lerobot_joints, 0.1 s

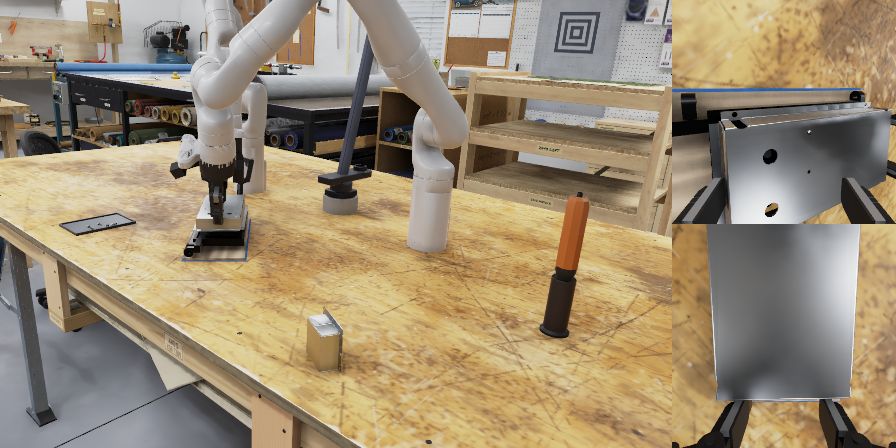R joints 19 27 -29 127 30 28 -23, 314 -112 847, 5 3 -100, 75 -67 2, 56. L joints 8 46 -25 93 -12 51 23, 431 18 858, -29 -37 -88, -59 -66 47, 85. Camera 1137 976 1203, -72 -62 -31, -67 74 5
{"right_j1.pos": 18.9, "right_j2.pos": 26.9, "right_j3.pos": -28.9, "right_j4.pos": 127.5, "right_j5.pos": 29.5, "right_j6.pos": 28.3, "right_j7.pos": -22.7, "right_grip.pos": 65, "left_j1.pos": 7.7, "left_j2.pos": 45.6, "left_j3.pos": -25.4, "left_j4.pos": 92.8, "left_j5.pos": -12.2, "left_j6.pos": 51.1, "left_j7.pos": 22.7, "left_grip.pos": 99}

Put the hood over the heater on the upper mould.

{"right_j1.pos": 21.2, "right_j2.pos": 26.9, "right_j3.pos": -27.4, "right_j4.pos": 127.3, "right_j5.pos": 31.1, "right_j6.pos": 27.8, "right_j7.pos": -24.6, "right_grip.pos": 65, "left_j1.pos": 7.2, "left_j2.pos": 45.9, "left_j3.pos": -26.3, "left_j4.pos": 94.0, "left_j5.pos": -12.9, "left_j6.pos": 49.5, "left_j7.pos": 23.7, "left_grip.pos": 98}
